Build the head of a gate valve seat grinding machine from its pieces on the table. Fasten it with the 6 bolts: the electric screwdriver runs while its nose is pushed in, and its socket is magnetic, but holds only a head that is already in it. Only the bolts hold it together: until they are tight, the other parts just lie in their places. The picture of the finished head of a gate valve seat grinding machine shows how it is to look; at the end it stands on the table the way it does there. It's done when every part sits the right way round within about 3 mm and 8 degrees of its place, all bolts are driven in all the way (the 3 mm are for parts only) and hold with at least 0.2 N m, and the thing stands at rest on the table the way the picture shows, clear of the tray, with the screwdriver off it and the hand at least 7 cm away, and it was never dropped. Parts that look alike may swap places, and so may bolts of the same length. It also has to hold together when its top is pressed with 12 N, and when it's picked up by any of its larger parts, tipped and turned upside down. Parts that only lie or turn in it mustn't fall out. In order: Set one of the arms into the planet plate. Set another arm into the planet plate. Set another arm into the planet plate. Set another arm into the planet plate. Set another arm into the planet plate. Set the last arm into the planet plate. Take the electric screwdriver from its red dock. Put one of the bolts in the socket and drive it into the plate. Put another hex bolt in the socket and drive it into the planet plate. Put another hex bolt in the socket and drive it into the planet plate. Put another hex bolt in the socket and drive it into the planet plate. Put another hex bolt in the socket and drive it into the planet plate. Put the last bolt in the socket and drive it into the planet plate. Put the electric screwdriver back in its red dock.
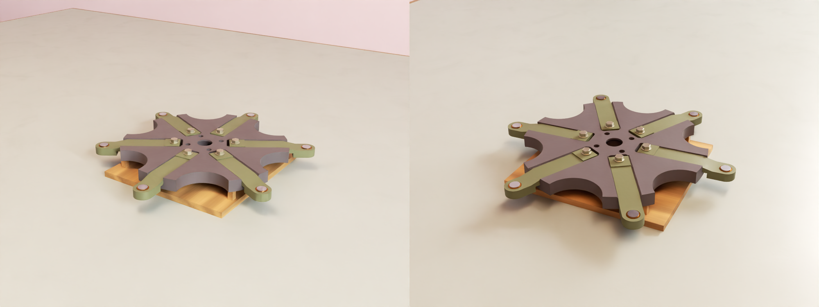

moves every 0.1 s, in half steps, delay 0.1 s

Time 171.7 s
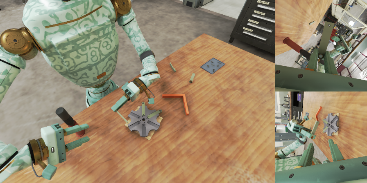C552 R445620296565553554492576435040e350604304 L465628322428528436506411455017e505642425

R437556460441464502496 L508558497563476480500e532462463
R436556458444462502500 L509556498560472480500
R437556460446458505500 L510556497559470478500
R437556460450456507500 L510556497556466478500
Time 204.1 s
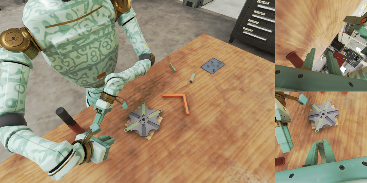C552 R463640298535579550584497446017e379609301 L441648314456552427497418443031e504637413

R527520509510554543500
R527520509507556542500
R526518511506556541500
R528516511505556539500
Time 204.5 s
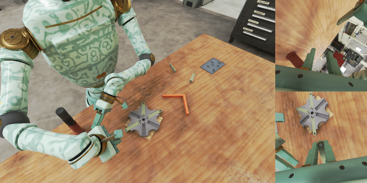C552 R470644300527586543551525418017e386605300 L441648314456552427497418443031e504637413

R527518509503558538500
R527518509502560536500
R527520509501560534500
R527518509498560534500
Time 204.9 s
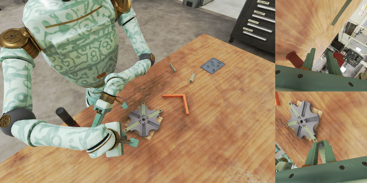C552 R476649302518592535502535406017e394601300 L441648314456552427497418443031e504637413

R527518509497562532500
R527518509496562531500
R527518509495562529500
R527516509493564528500
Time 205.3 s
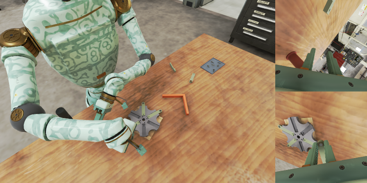C552 R482653304509596526452527416017e404598303 L441648314456552427497418443031e504637413

R524516509492564526500
R524518509489564526500
R527518509488564524500
R527516509486564521500
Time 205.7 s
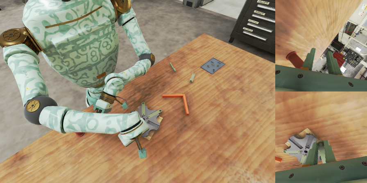C552 R488658306500598517415509448017e415594307 L441648314456552427497418443031e504637413

R524518509485560519500
R522520509486556515500
R519526508490544513500
R514532505492530509500
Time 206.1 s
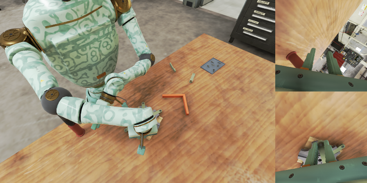C552 R493662308492599509401493490017e426593315 L441648314456552427497418443031e504637413

R508536504495516504500
R502534503497506500500
R498526501
R500516500500500500500
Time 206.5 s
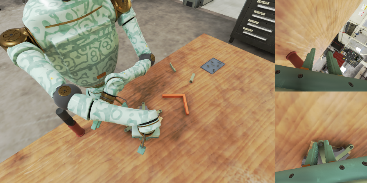C552 R495670309490599507401490501017e432597321 L441648314456552427497418443031e504637413

hold
hold
hold
hold
hold
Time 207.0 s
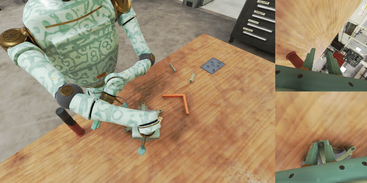C552 R495672308490599507401490501017e433598323 L441648314456552427497418443031e504637413

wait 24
R498502501498500501500
R500504500
R500504500
R500504500
hold
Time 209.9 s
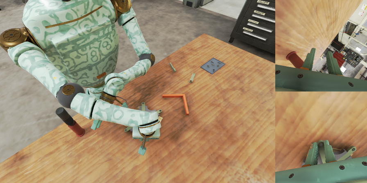C552 R495673308489599507401489501017e433598324 L441648314456552427497418443031e504637413

R501500502
R501500502499500496500
R501500502498500491500
R500500497499500488500
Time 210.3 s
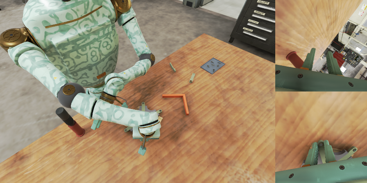C552 R495673309490599506400490501017e433599323 L441648314456552427497418443031e504637413

R500502500502500489500
R498502501503500490500
R498500501501500494500
R498498501500500497500
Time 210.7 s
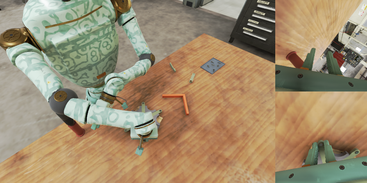C552 R495674308498600506400498501017e427599318 L441648314456552427497418443031e504637413

hold
hold
hold
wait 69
R498500501499500498500
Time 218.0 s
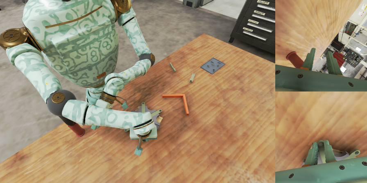C552 R495674308499600507400499501017e427599317 L441648314456552427497418443031e504637413

R498502501
R498504501
hold
R500500503
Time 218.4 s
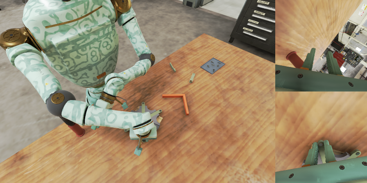C552 R495675308500600506400500501017e426600317 L441648314456552427497418443031e504637413

R500500503500500500514
hold
R500500500
hold
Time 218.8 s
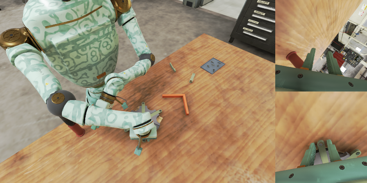C552 R495675309500600506400500501031e426600317 L441648314456552427497418443031e504637413

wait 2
R500496500
R500488500
R498476501
R498460501
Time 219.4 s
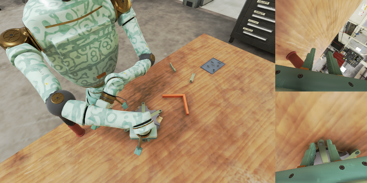C552 R495673308500600506400500501031e426599317 L441648314456552427497418443031e504637413

R500450500
R500448500
R500452500
R498466501
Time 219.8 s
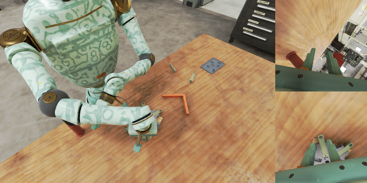C552 R495663308500600506400500501031e424594313 L441648314456552427497418443031e504637413

R498478501
hold
hold
hold
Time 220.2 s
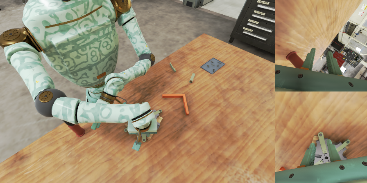C552 R495659308500600506400500501031e424592312 L441648314456552427497418443031e504637413

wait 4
B500502500
B499507500
B498515500
B498524500
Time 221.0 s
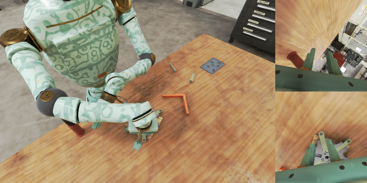C552 R496659309500600506400500501031e425592313 L441648314456552427497418443031e504637414

B497532500
B496539500
B496545500
B495550500
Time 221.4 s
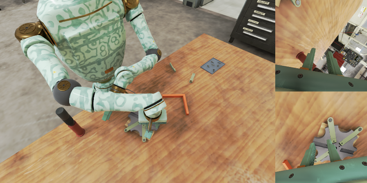C552 R507659320500600506400500501031e434592322 L453648326456552427497418443031e514637423

B495555500
B495558500
B494559500
B494560500
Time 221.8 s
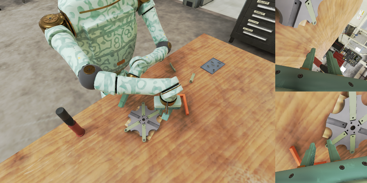C552 R524659338500600506400500501031e451592339 L470648343456552427497418443031e531637439

B494559500
B494556500
B495552500
B496547500
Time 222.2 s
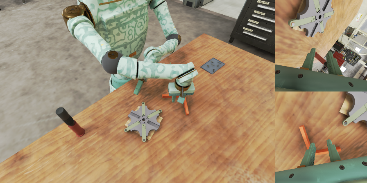C552 R542659355500600506400500501031e469592357 L488648361456552427497418443031e549637458

L499500498 B496542500
B496535500
B497527500
B498519500
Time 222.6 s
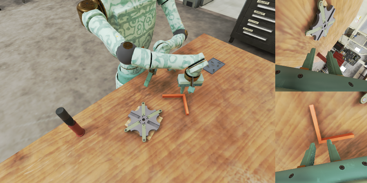C552 R555659368500600506400500501031e482592370 L501648373456552427497418443031e562637470

B499510500
hold
hold
hold
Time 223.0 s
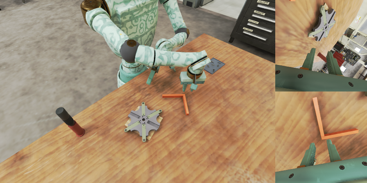C552 R557659370500600506400500501031e486592374 L503648375456552427497418443031e566637474

hold
hold
hold
hold
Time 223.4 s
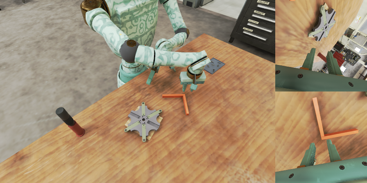C552 R557659370500600506400500501031e486592373 L503648375456552427497418443031e566637474

hold
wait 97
L501500504500500497500
L508500514502504493500
L518500527505508486500
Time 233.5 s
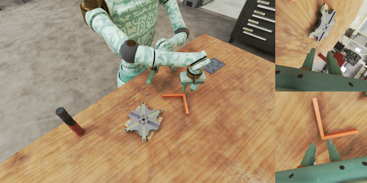C552 R557659370500600506400500501031e486592373 L503648376457553427496418443031e566637474

L531502544508514474500
L543508563513520465503
L554510577517526457500
L561512587519532453495
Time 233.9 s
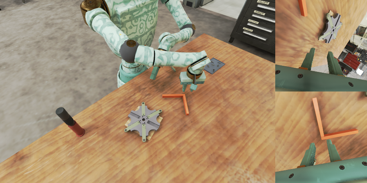C552 R557659370500600506400500501031e486592373 L511649387461567436472426439034e575632476

L565514592522534453500
L563516593523536455500e556446515
L563518593526538458500
L563520593528540461500
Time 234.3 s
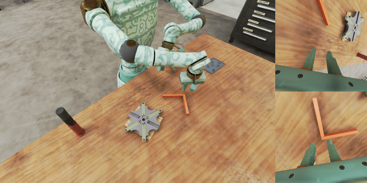C552 R557659370500600506400500501031e486592373 L524652406474586456436451442029e589620479

L563524593528542464500
L562526591529544465500
L562528588530542470500
L559530581531538474500
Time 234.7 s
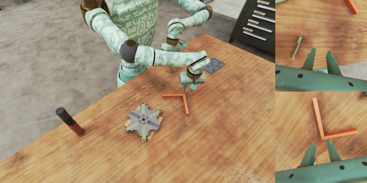C552 R557659370500600506400500501031e486592373 L538658426488597481411481459029e598610484

L548534569527532479500
L534538552519524485500
L520540530511514492500
L508536514506508495500
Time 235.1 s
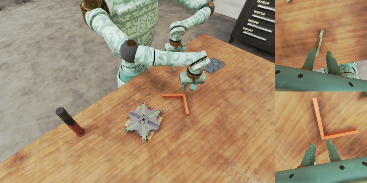C552 R557659370500600506400500501031e486592373 L547665439499600498403498477029e601606488

L502524506
L500516503e494516505
hold
hold
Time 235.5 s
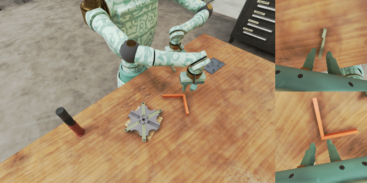C552 R557659370500600506400500501031e486592373 L548671440500600500402500480029e600610490

hold
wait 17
L500500500
L498508501
L498516501501500502500
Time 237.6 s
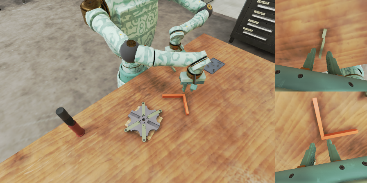C552 R557659370500600506400500501031e486592373 L548671440500600500402500479029e600610490

L498524501
L498528501
L497524502
L498516501
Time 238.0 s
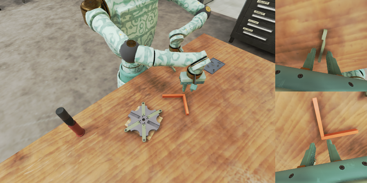C552 R557659370500600506400500501031e486592373 L548676440499600501402499479029e599613491

L498508501
hold
L500500500
L500500500500500500471
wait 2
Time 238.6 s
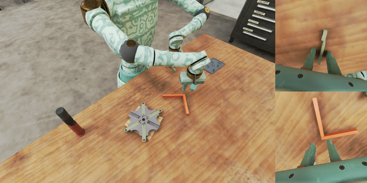C552 R557659370500600506400500501031e486592373 L547678440499600501402499480029e598614491

hold
hold
hold
hold
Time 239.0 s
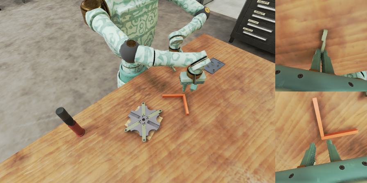C552 R557659370500600506400500501031e486592373 L547678440499600501402500479006e598615491

hold
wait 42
R498496501500498497500 L500494500
R494488505501496492500 L498486501
R490474510501490482505 L498470497498500501500
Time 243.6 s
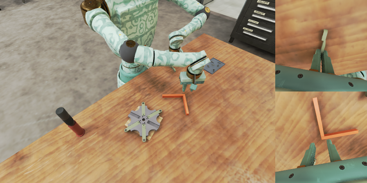C552 R557659370502600506400502500031e485592373 L548677440499600501402499479006e598614491

R485458516501484472500 L498452491497500502500
R478442524501478462500 L500438480493498508500
R472430529501472454500 L501430464488496517500
R469422531497470450500 L501426449483496523500
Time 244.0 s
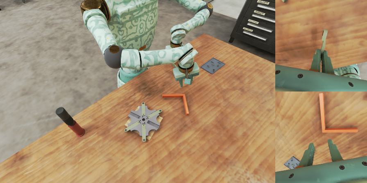C552 R553649374524597508404525487036e471591364 L547667437495600497402494479006e600609490

R470420533495470446500 L504424432477494530500
R470422533493472448504 L505426424474494535500
R472426529491476449500 L507426420473494538500
R481440527491480454500 L507426420473492538500
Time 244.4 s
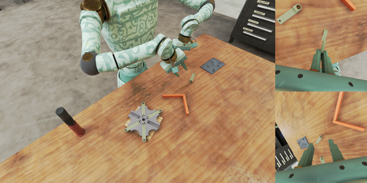C552 R546631381557581512426558466040e447593358 L548650422473594480408468478006e603605493

R494462522492484466497 L505426421472492536500
R508484517493490478500 L502434426475494534500
R518506511496494488500 L499450433480494530500
R520514510 L493472445484496522500
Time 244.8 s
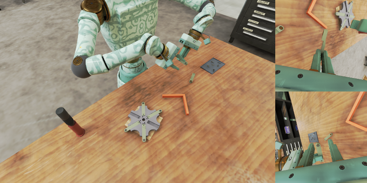C552 R546625385573567514444570456037e436596358 L549635405451579462421442482006e603606493

R515512506502500499500 L488494461490498513500
R508508504 L486506475495498506500
R503504500 L486510485
L492508493
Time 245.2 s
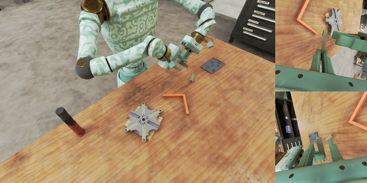C552 R549627386573566515445571456037e439599359 L547634398445571457426434485006e600609489

hold
L498500501498500501500
hold
hold
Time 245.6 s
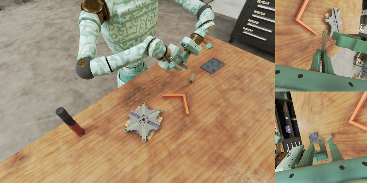C552 R549628386573566515445571456037e439599359 L547635397445571456427434485006e599611488

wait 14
R504502502
R510508503499500498500
R515514504497500500500
R519518505
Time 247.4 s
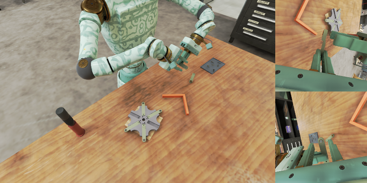C552 R550629386574566515445571455037e440600359 L547635397445571456427434485006e599611488

R518516504
R514512505
R507508502
hold
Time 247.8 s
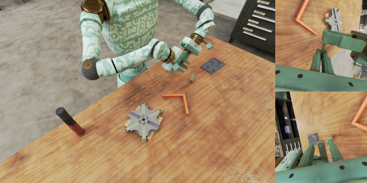C552 R554632387573566514445570455037e444602360 L547635397445571456427434485006e599611488

hold
R500498500499500498463
hold
hold
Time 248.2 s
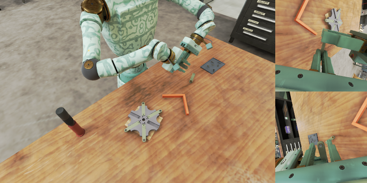C552 R554632387574566514446570454018e444603360 L547635397445571456427434485006e599611488

hold
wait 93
L498498501500500500534
hold
hold
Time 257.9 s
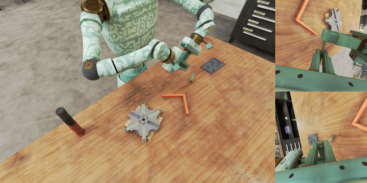C552 R554632387574566514446570454017e444603360 L546635397445571456427434485023e599611488

hold
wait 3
R494504499 L505494506
R488512491 L511486512
R479522476496498505500 L519478515503496500500
